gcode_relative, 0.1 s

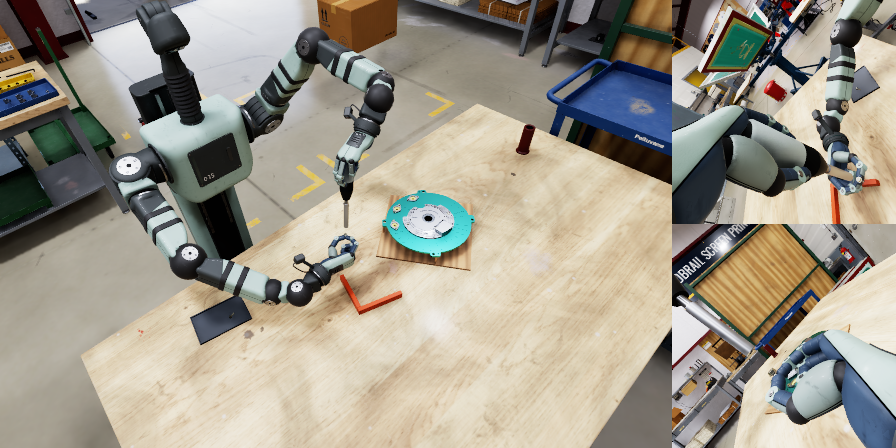R 528 144 143, -63 76 16, 77 64 0, 0, tips 16 34 91, 16 45 92, 5 38 53, -9 36 47. L 519 168 327, 7 -20 -98, -22 95 -21, 27, tips 13 -19 105, 20 -59 105, 5 -59 106, -9 -37 47. Base. Camera 1124 -329 983, -56 41 -72, 65 75 -7

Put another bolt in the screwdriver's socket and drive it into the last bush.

T1 G91 G1 X0.0 Y0.0 Z0.0 A0.0 B0.0 C0.0 S0.5
T2 G91 G1 X0.6 Y0.2 Z-2.9 A0.0 B0.1 C-0.6 S11.7
